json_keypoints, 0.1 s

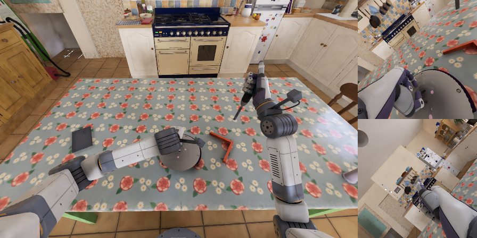R 600 -223 1131, 65 75 13, 73 -66 17, 0, tips 54 100 78, 23 40 58, 5 35 56, -11 31 51, -27 35 64. L 482 -1 847, 5 -4 -100, -99 12 -6, 2, tips 18 -35 105, 18 -61 107, 6 -43 71, -10 -40 63, -21 -39 57. Base. Camera 130 0 1390, 68 0 -73, 0 -100 0
{"right": {"points": [522.5, -312.7, 1114.7, 592.9, -216.1, 1129.2, 607.6, -229.3, 1132.5], "thumb": [54.5, 100.1, 77.6], "index": [22.5, 39.8, 58.3], "middle": [5.2, 35.2, 56.2], "ring": [-11.4, 31.3, 50.8], "little": [-27.1, 35.4, 64.1]}, "left": {"points": [476.5, 3.8, 966.7, 471.6, 0.0, 846.3, 493.4, -2.6, 847.5], "thumb": [18.2, -35.2, 104.8], "index": [18.2, -61.2, 106.6], "middle": [6.2, -43.3, 71.3], "ring": [-10.0, -40.3, 62.9], "little": [-20.7, -39.4, 56.9]}, "base": [0.0, 0.0, 0.000]}

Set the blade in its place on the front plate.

{"right": {"points": [522.4, -312.6, 1115.6, 592.8, -215.9, 1129.5, 607.4, -229.2, 1132.8], "thumb": [54.5, 100.1, 77.5], "index": [22.4, 41.0, 58.0], "middle": [4.8, 37.2, 55.8], "ring": [-11.5, 32.5, 49.1], "little": [-27.2, 35.9, 61.7]}, "left": {"points": [475.6, 3.8, 979.9, 467.1, 0.5, 859.4, 495.9, -3.0, 861.0], "thumb": [17.4, -29.6, 106.8], "index": [17.4, -64.2, 108.0], "middle": [5.7, -43.5, 73.8], "ring": [-10.0, -40.4, 64.3], "little": [-20.7, -39.0, 58.9]}, "base": [0.0, 0.1, 0.000]}
